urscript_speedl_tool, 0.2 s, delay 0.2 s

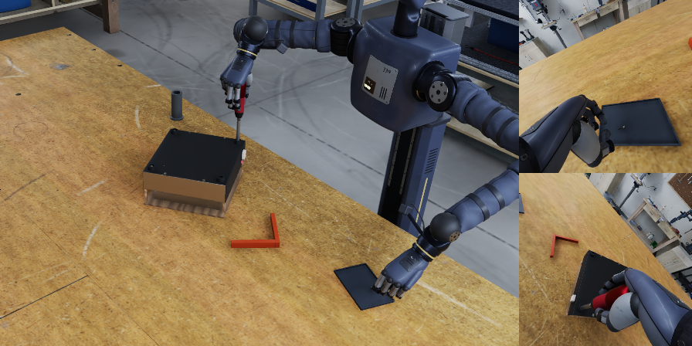R 0 900 1737, 3 100 8, -51 8 -86, 22, tips 16 29 124, 24 66 125, 6 66 124, -10 42 57, -21 41 52. L 381 1123 1213, -19 96 20, 73 0 69, 2, tips 18 -35 107, 18 -60 108, 6 -44 74, -10 -40 66, -21 -39 60. Base. Camera 1152, 4 55 84, 100 -6 0

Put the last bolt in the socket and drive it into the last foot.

speedl(in_tool([0.000, 0.000, 0.000, 0.00, 0.00, 0.00]), a=5) # right
rq_move(235) # right
set_thumb([0.000, 0.000, 0.000]) # right
set_index([0.000, 0.000, 0.000]) # right
set_middle([0.000, 0.000, 0.000]) # right
set_ring([0.003, 0.005, -0.003]) # right
set_little([0.000, 0.000, 0.000]) # right
speedl(in_tool([0.000, 0.000, 0.000, 0.00, 0.00, 0.00]), a=5) # left
rq_move(249) # left
set_thumb([0.000, 0.000, 0.000]) # left
set_index([0.000, 0.000, 0.000]) # left
set_middle([0.000, 0.000, 0.000]) # left
set_ring([0.000, 0.000, 0.000]) # left
set_little([0.000, 0.000, 0.000]) # left
set_base([0.000, 0.000, 0.00])
